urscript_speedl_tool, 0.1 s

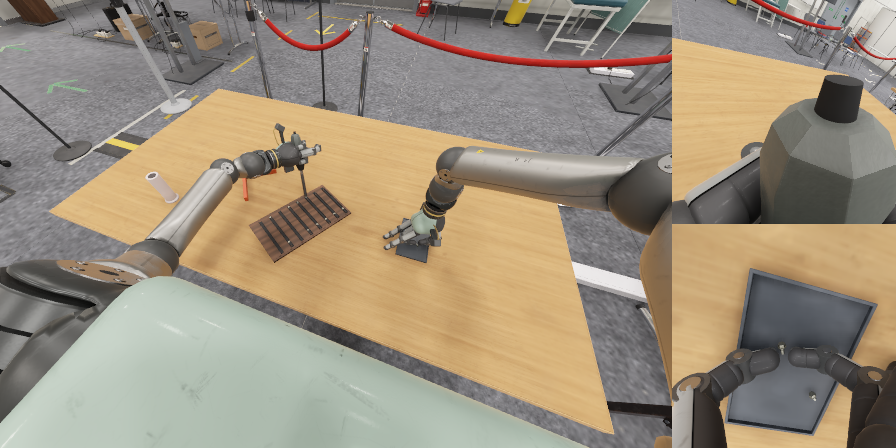R 259 636 363, -5 99 -12, -100 -5 -1, 6, tips 0 -13 129, 23 103 129, 0 11 130, -23 98 133. L -69 489 664, 78 16 60, 62 -33 -72, 0, tips 0 4 140, 23 33 49, 0 18 74, -23 33 49. Base. Head 20 55. Camera 640, 0 82 57, 100 0 0

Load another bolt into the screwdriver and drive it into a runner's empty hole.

speedl(in_tool([0.000, 0.000, 0.000, 0.00, 0.00, 0.00]), a=5) # right
rq_move(241) # right
set_thumb([0.000, 0.000, 0.000]) # right
set_index([0.000, 0.000, 0.000]) # right
set_middle([0.000, 0.000, 0.000]) # right
set_ring([0.000, 0.000, 0.000]) # right
speedl(in_tool([-0.018, -0.006, 0.007, 0.00, 0.00, 0.00]), a=5) # left
rq_move(255) # left
set_thumb([0.000, 0.000, 0.000]) # left
set_index([0.000, 0.000, 0.000]) # left
set_middle([0.000, 0.000, 0.000]) # left
set_ring([0.000, 0.000, 0.000]) # left
set_base([0.000, 0.000, 0.00])
set_head([0.00, 0.00])
